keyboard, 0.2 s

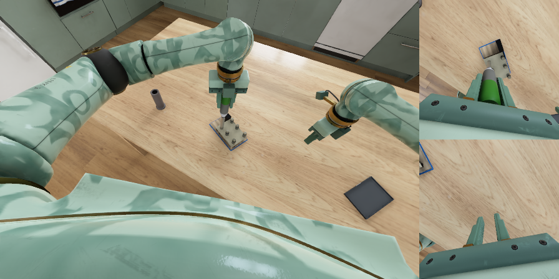R 366 478 250, 0 100 0, 87 0 50, 23. L 53 407 348, 0 100 0, 100 0 -1, 31. Base. Camera 600, 0 89 46, 100 0 0

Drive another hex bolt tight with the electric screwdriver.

L> x31
